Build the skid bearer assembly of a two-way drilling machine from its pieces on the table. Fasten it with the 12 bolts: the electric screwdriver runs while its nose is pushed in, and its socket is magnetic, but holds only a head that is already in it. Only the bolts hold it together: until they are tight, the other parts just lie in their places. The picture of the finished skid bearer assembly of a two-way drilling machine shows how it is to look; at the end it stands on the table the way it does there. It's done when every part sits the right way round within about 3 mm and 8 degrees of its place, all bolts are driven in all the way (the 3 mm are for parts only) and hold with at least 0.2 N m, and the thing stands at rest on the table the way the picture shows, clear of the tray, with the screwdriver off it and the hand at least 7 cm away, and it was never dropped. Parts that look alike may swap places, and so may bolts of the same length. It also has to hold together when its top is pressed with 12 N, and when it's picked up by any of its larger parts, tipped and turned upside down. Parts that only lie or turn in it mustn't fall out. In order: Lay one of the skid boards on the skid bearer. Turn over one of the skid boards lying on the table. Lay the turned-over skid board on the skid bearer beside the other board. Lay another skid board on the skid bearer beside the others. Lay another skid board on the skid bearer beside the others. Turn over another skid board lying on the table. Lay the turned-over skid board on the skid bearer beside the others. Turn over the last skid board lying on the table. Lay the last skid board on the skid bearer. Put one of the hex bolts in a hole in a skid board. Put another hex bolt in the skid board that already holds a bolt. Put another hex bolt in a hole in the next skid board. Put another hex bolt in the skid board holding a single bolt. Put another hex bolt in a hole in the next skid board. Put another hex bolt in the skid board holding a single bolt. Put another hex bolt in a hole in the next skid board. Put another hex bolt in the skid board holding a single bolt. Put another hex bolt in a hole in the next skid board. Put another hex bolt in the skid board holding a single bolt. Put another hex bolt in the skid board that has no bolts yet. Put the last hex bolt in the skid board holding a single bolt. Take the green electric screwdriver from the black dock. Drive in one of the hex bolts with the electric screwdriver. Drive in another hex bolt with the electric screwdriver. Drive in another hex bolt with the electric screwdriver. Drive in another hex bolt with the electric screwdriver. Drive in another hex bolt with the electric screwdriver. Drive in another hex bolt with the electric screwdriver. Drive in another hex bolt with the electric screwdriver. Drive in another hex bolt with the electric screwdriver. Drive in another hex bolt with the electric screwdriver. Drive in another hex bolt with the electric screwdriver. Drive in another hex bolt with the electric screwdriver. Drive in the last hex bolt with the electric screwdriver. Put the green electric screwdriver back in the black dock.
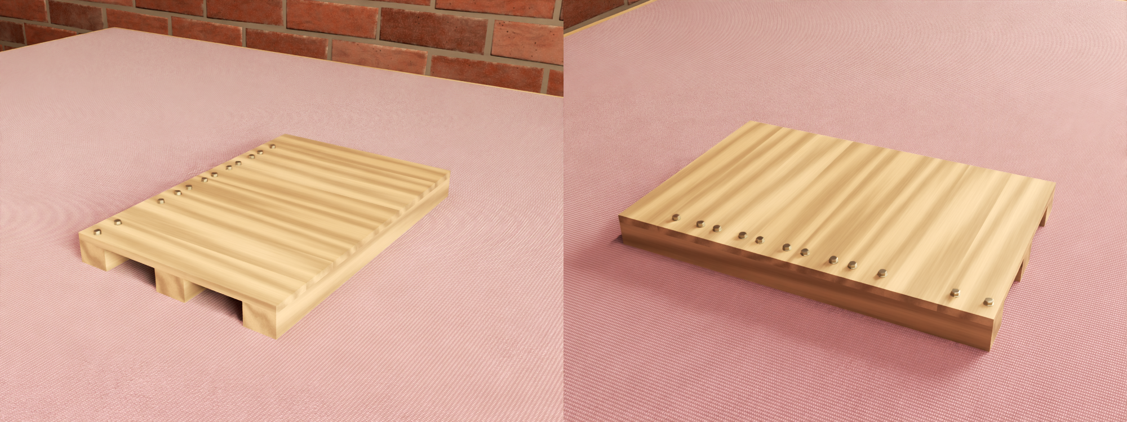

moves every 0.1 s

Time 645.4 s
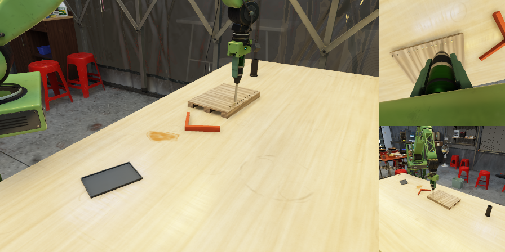C527 R551591533499600500440499420038e481440501

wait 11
R499500501
R499501501
R499502501
R500501500
R500501500
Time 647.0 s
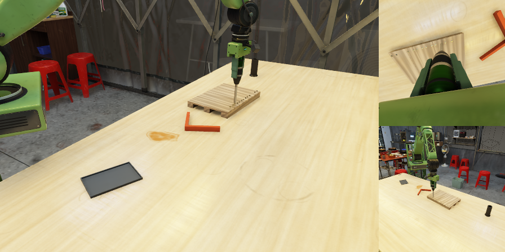C527 R550592533499600500440499420038e481441502

R500501500
R500501500
R500502500
R500502500
R500503500
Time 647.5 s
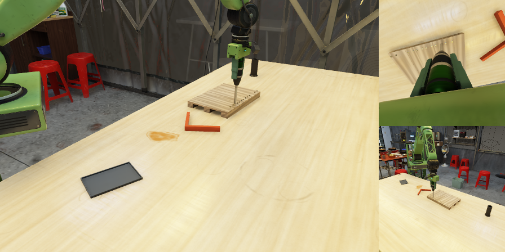C527 R550592533499600500440499420038e481441502

hold
hold
R500502500
R500503500
hold
R500503500
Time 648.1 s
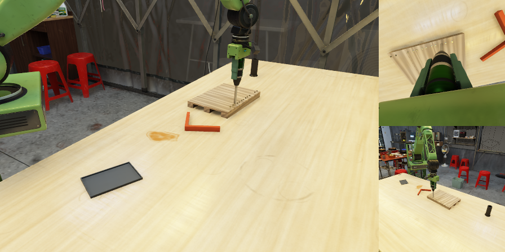C527 R550593533499600500440499420038e482441502

hold
R500504499
hold
R500503500
hold
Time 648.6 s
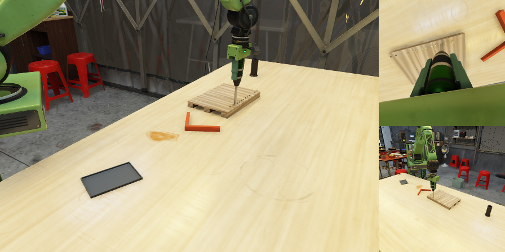C527 R551593533499600501440500420038e482442502

hold
R500503499
R500504499
hold
hold
